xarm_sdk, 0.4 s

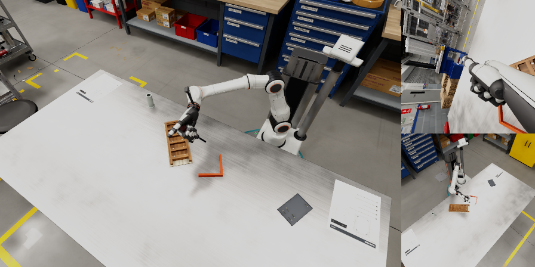R 631 -303 1010, 58 81 5, 72 -49 -49, 0, tips 91 136 113, 31 53 86, 7 51 77, -17 52 68, -39 55 87. Base. Camera 1151 51 1847, -54 -32 -78, -51 86 0
arm.set_servo_cartesian([631.0, -303.2, 1010.3, -84.1, -60.2, -40.9])
arm.set_gripper_position(0)
arm.move_thumb(91.4, 135.8, 113.2)
arm.move_index(31.2, 53.0, 86.1)
arm.move_middle(7.5, 50.6, 77.5)
arm.move_ring(-16.9, 52.1, 67.6)
arm.move_little(-39.4, 55.4, 87.5)
base.move(0.0, 0.0, 0.0)

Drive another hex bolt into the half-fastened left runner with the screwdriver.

arm.set_servo_cartesian([653.6, -207.9, 989.8, -95.2, -55.1, -24.3])
arm.move_thumb(91.0, 136.3, 112.9)
arm.move_index(31.3, 56.7, 83.3)
arm.move_middle(7.8, 54.2, 78.1)
arm.move_ring(-17.2, 52.9, 66.7)
arm.move_little(-40.1, 57.2, 86.3)
base.move(0.1, 0.0, 0.0)
